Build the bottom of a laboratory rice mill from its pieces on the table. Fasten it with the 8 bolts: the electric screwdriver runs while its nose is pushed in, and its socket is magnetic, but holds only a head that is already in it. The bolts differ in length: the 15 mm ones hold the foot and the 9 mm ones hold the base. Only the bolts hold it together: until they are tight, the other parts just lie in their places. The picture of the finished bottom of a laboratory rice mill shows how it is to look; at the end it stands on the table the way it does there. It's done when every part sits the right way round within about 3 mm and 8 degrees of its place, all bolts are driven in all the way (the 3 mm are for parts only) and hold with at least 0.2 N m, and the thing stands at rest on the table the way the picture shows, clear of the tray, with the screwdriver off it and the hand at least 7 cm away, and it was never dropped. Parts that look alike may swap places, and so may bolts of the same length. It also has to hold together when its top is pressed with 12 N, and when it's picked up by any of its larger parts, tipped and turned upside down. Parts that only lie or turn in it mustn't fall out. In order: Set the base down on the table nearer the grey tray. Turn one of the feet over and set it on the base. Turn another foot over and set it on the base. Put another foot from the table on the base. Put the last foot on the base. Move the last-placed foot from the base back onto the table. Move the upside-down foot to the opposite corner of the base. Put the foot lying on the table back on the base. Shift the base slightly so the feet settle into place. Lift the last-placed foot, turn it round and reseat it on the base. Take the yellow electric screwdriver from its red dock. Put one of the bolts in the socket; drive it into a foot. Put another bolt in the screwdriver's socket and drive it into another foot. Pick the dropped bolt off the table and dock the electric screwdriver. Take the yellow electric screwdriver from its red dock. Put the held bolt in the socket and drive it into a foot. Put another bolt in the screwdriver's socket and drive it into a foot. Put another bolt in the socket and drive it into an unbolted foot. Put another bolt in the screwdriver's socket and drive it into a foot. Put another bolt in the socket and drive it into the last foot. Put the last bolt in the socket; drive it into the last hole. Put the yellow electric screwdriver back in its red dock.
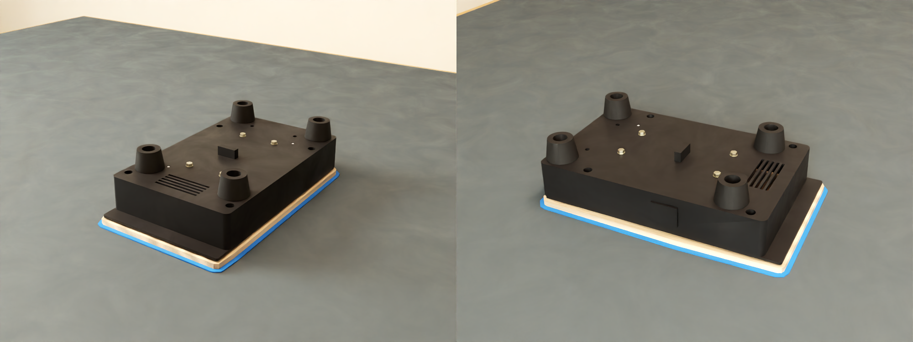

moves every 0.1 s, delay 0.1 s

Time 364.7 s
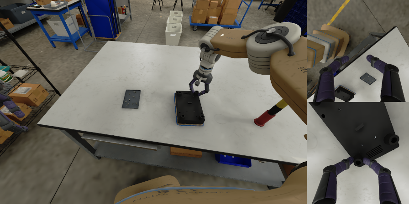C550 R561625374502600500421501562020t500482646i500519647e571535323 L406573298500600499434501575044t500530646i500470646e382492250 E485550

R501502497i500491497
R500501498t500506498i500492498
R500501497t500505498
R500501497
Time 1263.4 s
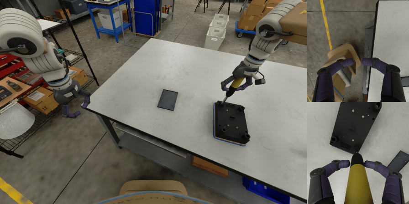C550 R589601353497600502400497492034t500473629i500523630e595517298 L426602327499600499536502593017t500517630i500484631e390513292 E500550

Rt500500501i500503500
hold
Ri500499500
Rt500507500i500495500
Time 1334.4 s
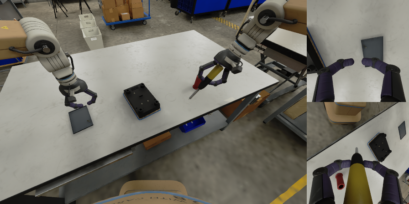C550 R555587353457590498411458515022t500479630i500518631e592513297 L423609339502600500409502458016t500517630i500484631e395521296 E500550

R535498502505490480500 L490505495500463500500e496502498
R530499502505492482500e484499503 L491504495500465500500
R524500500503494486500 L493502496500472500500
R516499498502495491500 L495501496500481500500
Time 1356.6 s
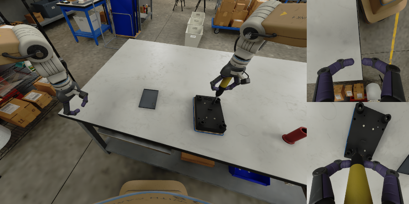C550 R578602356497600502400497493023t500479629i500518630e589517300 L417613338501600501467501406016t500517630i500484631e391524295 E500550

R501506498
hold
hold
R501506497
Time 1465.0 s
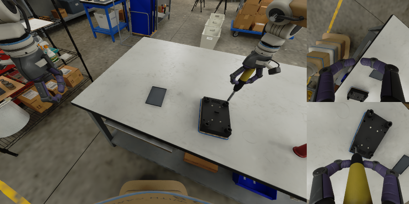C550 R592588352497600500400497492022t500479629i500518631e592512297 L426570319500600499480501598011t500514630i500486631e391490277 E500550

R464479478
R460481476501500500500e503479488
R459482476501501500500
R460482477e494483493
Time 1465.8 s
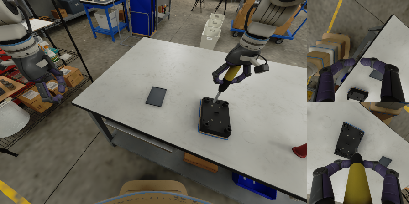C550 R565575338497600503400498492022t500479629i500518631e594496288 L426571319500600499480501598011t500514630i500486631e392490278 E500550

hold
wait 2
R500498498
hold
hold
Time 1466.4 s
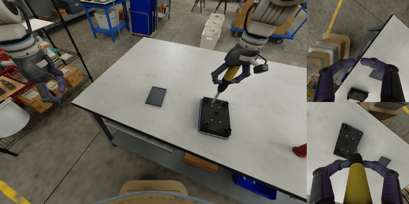C550 R564575337497600503400497492022t500479629i500518631e594496288 L426570319500600500480501598011t500514630i500486631e391490278 E500550

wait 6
B499497499
B495488497
B490476495
B486464492
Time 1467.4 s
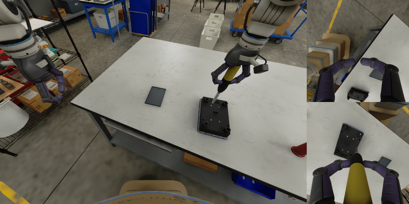C550 R565575337497600503400497492022t500479629i500518631e596496287 L426571319501600499480501598011t500514630i500486631e393490277 E500550

B483456490
B480450488
B479448488
B480451489
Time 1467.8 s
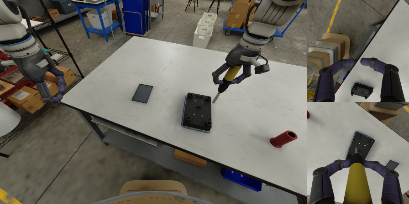C550 R565575337497600503400497492022t500479629i500518631e595496288 L426570319500600500480501598011t500514630i500486631e392490278 E500550

B483458490
B487467492
B492479495
R496498499500500499500 B496490498
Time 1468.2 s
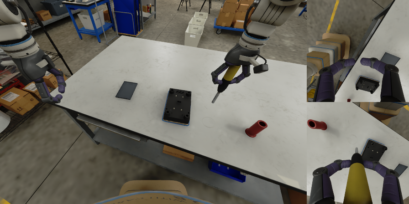C550 R564575338496600503400497492022t500479629i500518631e593496289 L425570320500600500480500598011t500514630i500486631e390490279 E500550

B497490498
B494480495
B491468493
B488457491
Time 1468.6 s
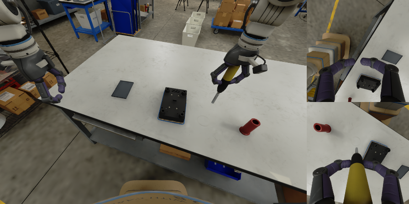C551 R565575337498600503400498492022t500479629i500518631e596496287 L426571319501600499480501598011t500514630i500486631e394490277 E500550

B486450489
B485448488
B485449488
B487454489
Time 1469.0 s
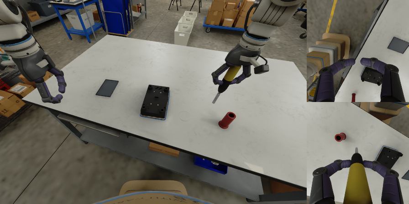C550 R564575337497600503400497493022t500479629i500518631e594496288 L426570319500600500480500598011t500514630i500486631e391490278 E500550

R499498499 B489463491
B492473494
B496486497
Ri500472480
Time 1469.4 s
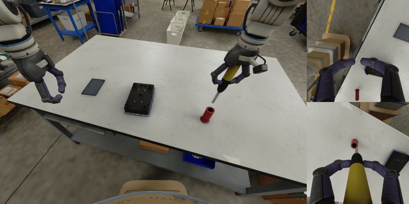C550 R564576337497600503400497492022t500479629i500518631e592496289 L425570320500600500480500598011t500514630i500486631e390490278 E500550

hold
hold
hold
hold
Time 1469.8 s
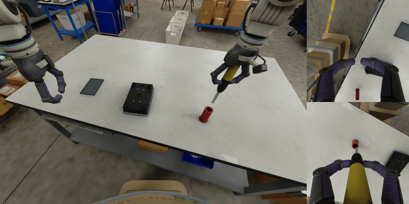C550 R564575337497600503400498492022t500479629i500518631e594496288 L426571319500600499480501598011t500514630i500486631e392490278 E500550

hold
hold
hold
hold
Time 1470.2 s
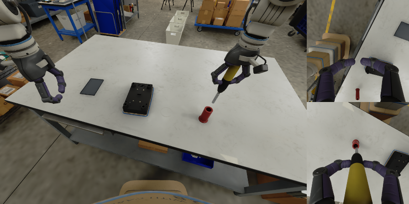C550 R564575337497600503400497492022t500479629i500518631e594496288 L426570319500600500480500598011t500514630i500486631e391490278 E500550

hold
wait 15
Rt500519487
hold
hold
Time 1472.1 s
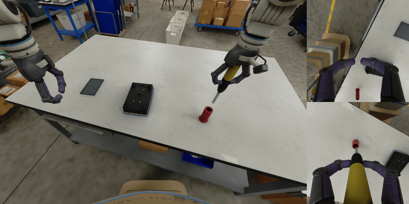C550 R564575337497600503400497492022t500479629i500518631e594496288 L426570319500600500480501598011t500514630i500486631e391490278 E500550

Rt500519488
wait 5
R501502500
R502507501
R503513502
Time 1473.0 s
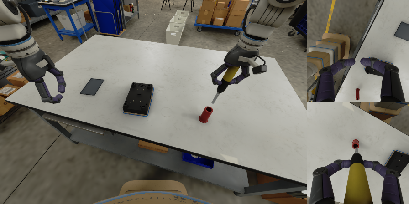C550 R564577338497600503400497492022t500479629i500518631e594497288 L426570319500600500480501598011t500514630i500486631e391490278 E500550

R503517503
R502517502i500472481
R501514500
R500509499501501500500
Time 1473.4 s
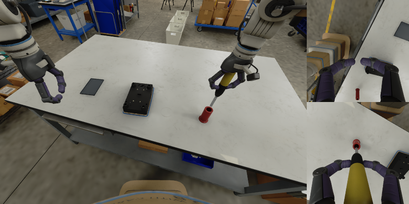C550 R565584339497600503400497492022t500479629i500518631e595501291 L426571319500600499480501598011t500514630i500486631e391490278 E500550

R499505499
hold
hold
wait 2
R501498498
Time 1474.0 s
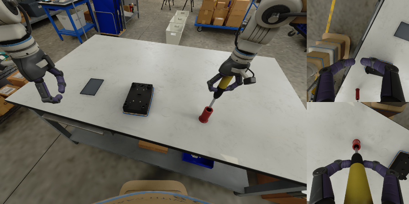C550 R565587339497600503400497493022t500479629i500518631e596503291 L426570319500600500480501598011t500514630i500486631e391490278 E500550

hold
hold
hold
hold
hold
Rt500519487
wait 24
R500499498
R500502498499499500500
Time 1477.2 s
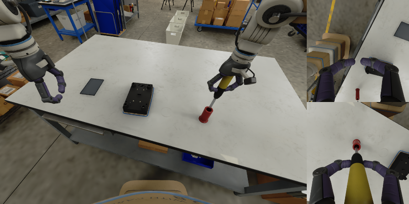C550 R565587339497600503400497493022t500479629i500518631e596503291 L426570319500600500480501598011t500514630i500486631e391490278 E500550

R499507497
R499513497
R500519497
R501522498500500501500
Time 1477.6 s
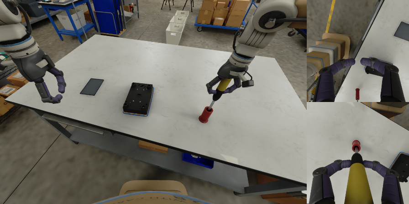C550 R565591339497600502400497492022t500479629i500518631e596505292 L426571319500600500480501598011t500514630i500486631e391490278 E500550

R500524498
R500523498
R500521498
R501517499
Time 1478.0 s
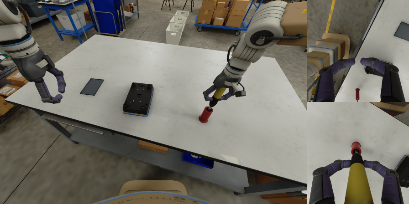C550 R565601338496600502400496492022t500479629i500518631e597511295 L426570319500600500480501598011t500514630i500486631e391490278 E500550

R501512499
R501509498e496504503
R500506498
R500503498
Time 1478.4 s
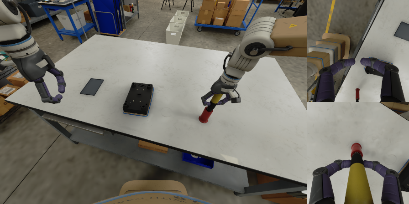C550 R565608338496600502400496492022t500479629i500518631e597515296 L426570319500600500480501598011t500514630i500486631e391490278 E500550

R500502498
R501501498
R501501498
hold
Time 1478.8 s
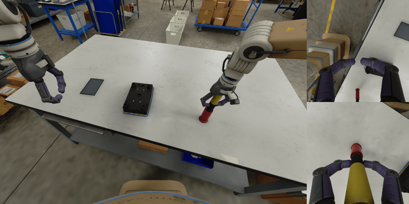C550 R565610338496600502400496492022t500479629i500518631e597516296 L426570319500600500480501598011t500514630i500486631e391490278 E500550

hold
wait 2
R501500498t500513493i500480489
Rt500503498i500494498
Rt500498500i500501500
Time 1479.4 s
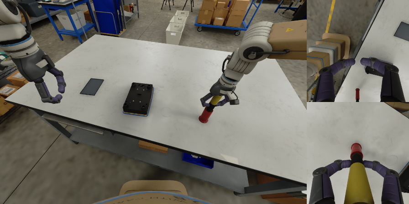C550 R565610339496600502400496492022t500479629i500518631e597516296 L426570319500600500480501598011t500514630i500486631e391490278 E500550

Ri500501500
Rt500499500i500501500
Rt500497500i500502500
Rt500488501i500513500
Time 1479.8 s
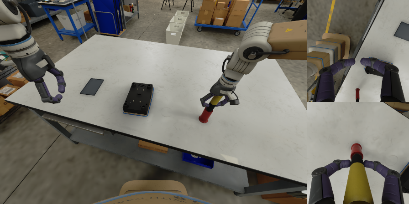C550 R565610338496600502400496492027t500477629i500520631e597516296 L426570319500600500480501598011t500514630i500486631e391490278 E500550

Ri500515499
Rt500494501i500510499
Ri500503499
Rt500499504i500506508
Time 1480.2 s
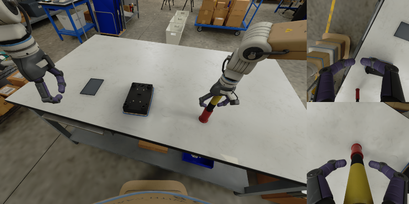C550 R565611338496600502400496492050t500466631i500533630e597516296 L426570319500600500480501598011t500514630i500486631e391490278 E500550

R500498499t500496507i500505508
R500496499t500496506
R500492498
R500489495
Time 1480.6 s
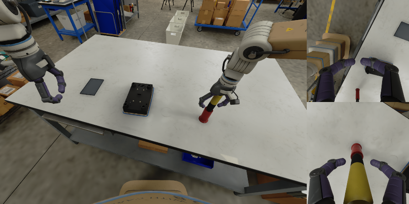C550 R565610338496600502400497492059t500462637i500538638e597516296 L426570319500600499480501598011t500514630i500486631e391490278 E500550

R501484488
R501481481
R502481474t500499500
R502482470
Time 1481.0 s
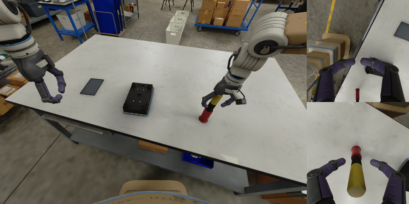C550 R566603333496600503400497492059t500462638i500538638e600512293 L426570319500600499480501598011t500514630i500486631e391490278 E500550

R502481469
R503482472
R503487479
R502492486
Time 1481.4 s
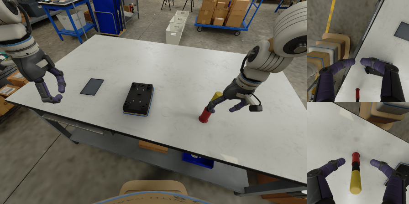C550 R567596321496600503400497492060t500461638i500538638e608508287 L426570320500600499480501598011t500514630i500486631e391490278 E500550

R500496493
hold
hold
hold
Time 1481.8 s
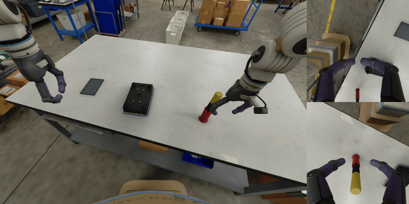C550 R567595319496600502400497492060t500461638i500538638e610507285 L426570320500600499480501598011t500514630i500486631e391490278 E500550

hold
hold
hold
hold
